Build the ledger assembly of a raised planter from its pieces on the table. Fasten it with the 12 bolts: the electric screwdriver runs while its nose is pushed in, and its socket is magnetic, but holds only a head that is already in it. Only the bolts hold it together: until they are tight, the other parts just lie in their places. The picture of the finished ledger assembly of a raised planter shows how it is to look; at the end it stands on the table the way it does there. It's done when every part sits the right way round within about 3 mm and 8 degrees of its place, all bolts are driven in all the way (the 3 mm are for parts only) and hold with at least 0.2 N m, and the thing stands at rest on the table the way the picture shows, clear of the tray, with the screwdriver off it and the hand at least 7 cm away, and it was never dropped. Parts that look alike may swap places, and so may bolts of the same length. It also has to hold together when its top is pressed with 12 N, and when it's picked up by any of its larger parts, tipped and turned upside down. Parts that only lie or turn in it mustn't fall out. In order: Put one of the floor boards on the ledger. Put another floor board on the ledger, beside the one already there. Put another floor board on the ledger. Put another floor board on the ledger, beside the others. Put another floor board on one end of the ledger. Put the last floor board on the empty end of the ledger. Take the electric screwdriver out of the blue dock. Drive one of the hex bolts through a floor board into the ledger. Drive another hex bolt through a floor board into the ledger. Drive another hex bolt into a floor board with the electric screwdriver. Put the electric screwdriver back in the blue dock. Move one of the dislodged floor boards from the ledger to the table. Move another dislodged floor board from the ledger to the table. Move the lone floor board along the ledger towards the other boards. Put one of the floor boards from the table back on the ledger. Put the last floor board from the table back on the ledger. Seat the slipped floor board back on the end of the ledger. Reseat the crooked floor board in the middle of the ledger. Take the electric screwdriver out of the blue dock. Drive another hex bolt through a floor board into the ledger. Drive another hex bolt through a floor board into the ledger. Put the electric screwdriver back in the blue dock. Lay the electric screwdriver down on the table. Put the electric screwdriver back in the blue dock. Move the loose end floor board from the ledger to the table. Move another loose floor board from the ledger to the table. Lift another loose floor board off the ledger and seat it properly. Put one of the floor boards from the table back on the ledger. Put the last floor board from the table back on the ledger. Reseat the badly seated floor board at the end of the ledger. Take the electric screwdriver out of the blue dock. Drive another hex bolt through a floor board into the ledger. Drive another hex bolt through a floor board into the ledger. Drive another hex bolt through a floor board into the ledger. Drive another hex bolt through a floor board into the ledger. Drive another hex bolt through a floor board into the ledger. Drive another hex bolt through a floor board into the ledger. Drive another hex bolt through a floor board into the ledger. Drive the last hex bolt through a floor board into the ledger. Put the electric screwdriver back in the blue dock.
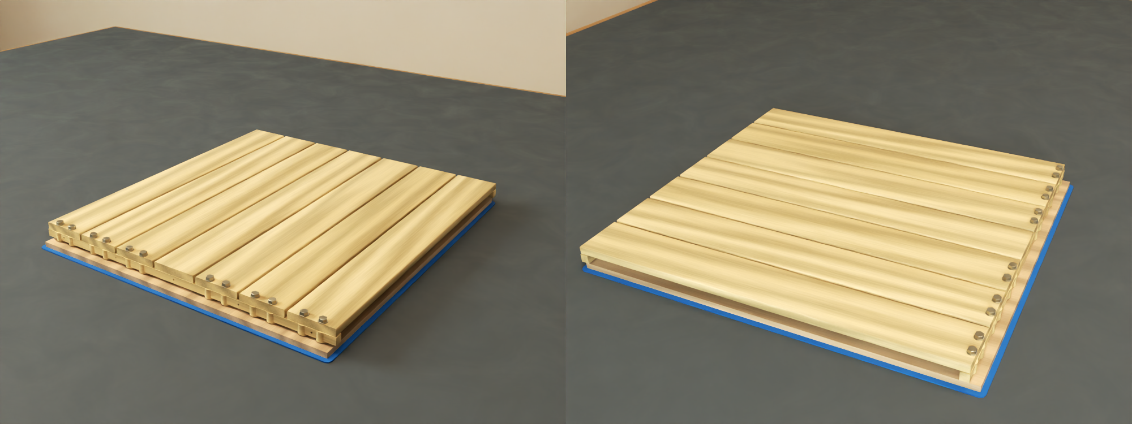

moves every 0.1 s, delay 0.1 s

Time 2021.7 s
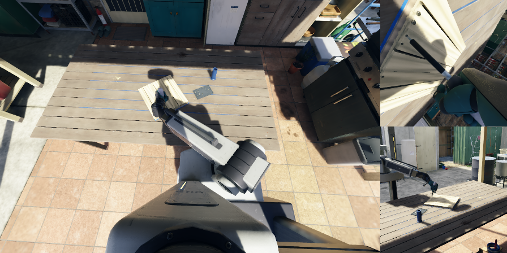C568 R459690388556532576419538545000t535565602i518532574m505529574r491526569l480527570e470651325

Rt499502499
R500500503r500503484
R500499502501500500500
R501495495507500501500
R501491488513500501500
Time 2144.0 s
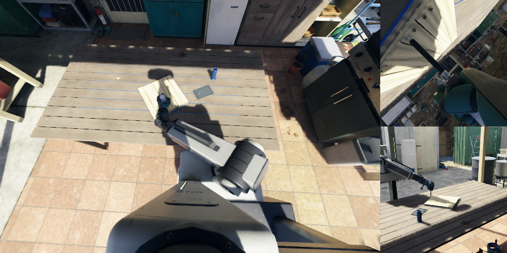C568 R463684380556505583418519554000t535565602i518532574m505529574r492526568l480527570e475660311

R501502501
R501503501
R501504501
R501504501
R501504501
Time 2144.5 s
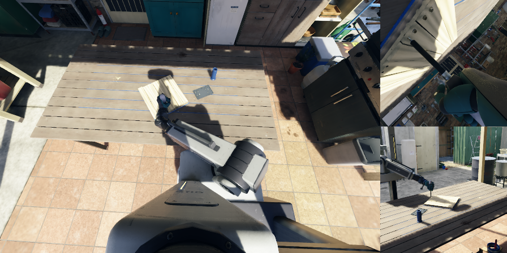C568 R463685380556506582418519554000t535565602i518532574m505529574r491526568l480527570e475661312

R502504502
R502503502
hold
R501503501
hold
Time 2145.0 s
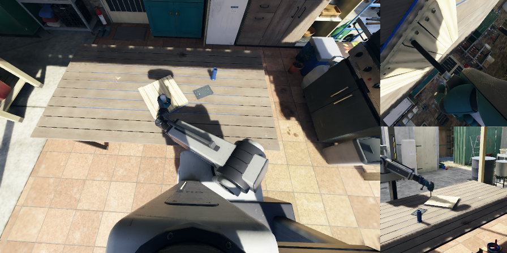C568 R463687381556507582418519554000t535565602i518532574m505529574r492526568l480527570e475662312

hold
hold
R500502501
hold
R501502501
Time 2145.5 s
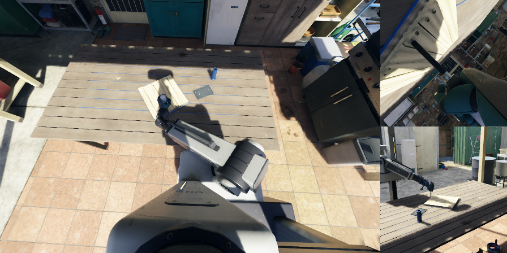C568 R463687381556507582418519554000t535565602i518532574m505529574r492526568l480527570e475662312

hold
hold
R501502501r500502486
hold
hold
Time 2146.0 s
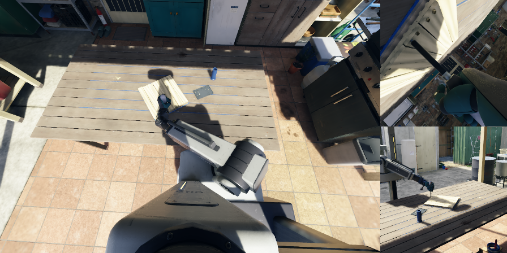C568 R463687381556507582418519554000t535565602i518532574m505529574r492526568l480527570e475662312

hold
hold
R501502500
hold
hold
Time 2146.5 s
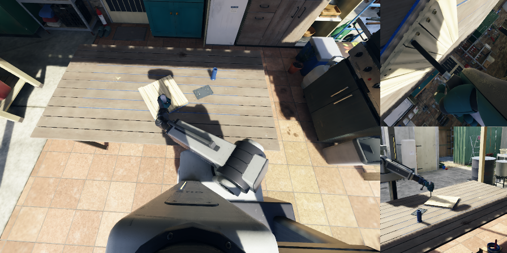C568 R463687380556507582418519554000t535565602i518532574m505529574r492526568l480527570e475662312

Rr501502486
hold
R501502501
hold
Rr500502486
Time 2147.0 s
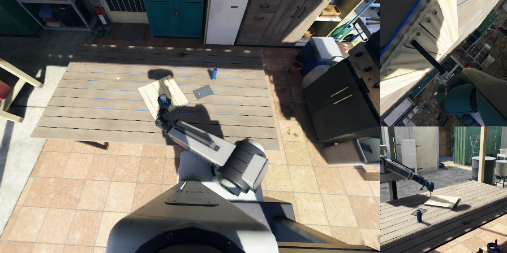C568 R463687380556507582418519554000t535565602i518532574m505529574r492526568l480527570e475662312

hold
hold
R501502501
hold
R501502501
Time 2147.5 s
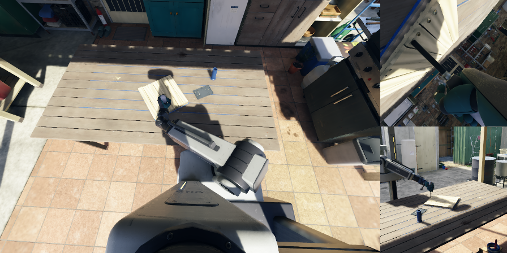C568 R463687380556507582418519554000t535565602i518532574m505529574r492526568l480527570e475662312

Rr499502486
R501502501
hold
R501502501
R501502502
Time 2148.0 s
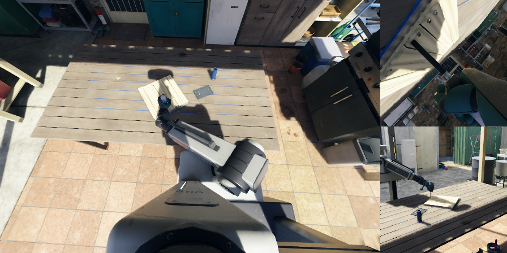C568 R463688380556507582418519554000t535565602i518532574m505529574r491526568l480527570e475662312

Rr500502486
R501502501
R501503501
Rl502500481
hold
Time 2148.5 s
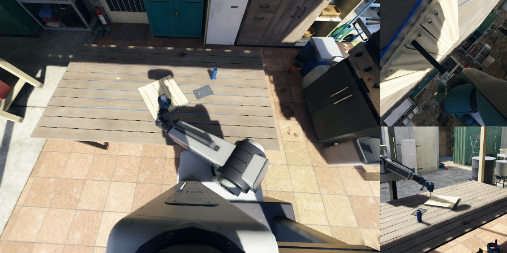C568 R463688381556507582418519554000t535565602i518532574m505529574r492526568l480527570e475663312

R501502501
hold
hold
R500502501
hold
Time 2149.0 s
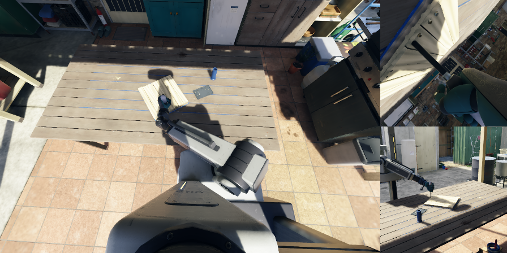C568 R463688381556507582418519554000t535565602i518532574m505529574r491526568l480527569e475663312

R501502501
hold
hold
Rr501502486
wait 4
Rr500502486l503500481
R500500500
R500498500
R500498500
R500497499
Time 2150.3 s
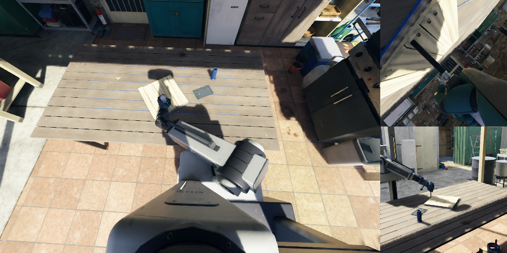C568 R463687380556507582418519554000t535565602i518532574m505529574r492526568l480527569e475662312

R500496499
R500495500
R500493500t499501500r500501486
R501494501
hold
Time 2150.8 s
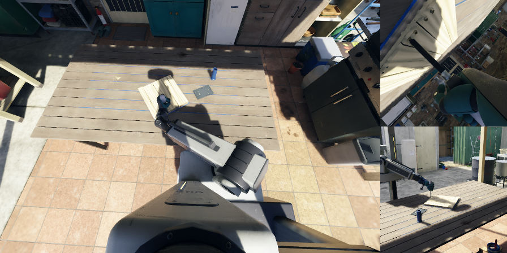C568 R463685380556505583418520554000t535565602i518532575m505529574r492526568l480527570e475660311

R502499501t499502499r499501486
hold
hold
hold
hold
hold
hold
hold
Rt499502498
Rl502499480
hold
Rt499502499
hold
Rr500501485
hold
hold
hold
hold
Rr500502486
hold
hold
hold
Rl503500481
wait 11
Rl502500481
hold
hold
hold
hold
Rt499503499
hold
hold
Rr499502486
R501498503499500500500
